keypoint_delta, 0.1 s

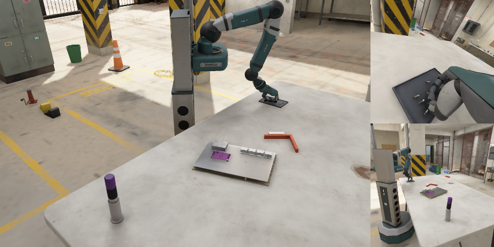R 483 816 1728, 10 96 26, 93 0 -36, 0, tips 18 39 107, 19 52 108, 6 44 74. Base. Camera 815, -2 48 88, 100 4 0

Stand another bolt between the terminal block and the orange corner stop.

R500497500t500499499i500498498m500500498 B500500500
